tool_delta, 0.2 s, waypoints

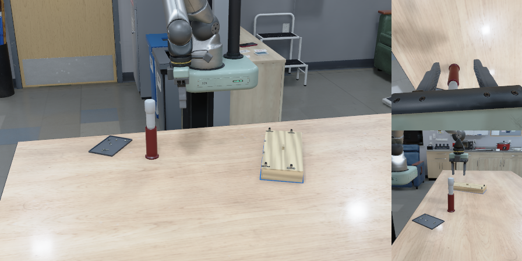R -42 558 1554, 4 100 0, 1 0 -100, 60. Base. Camera 771, 0 39 92, 100 0 0

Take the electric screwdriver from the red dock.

R465493484500498517500
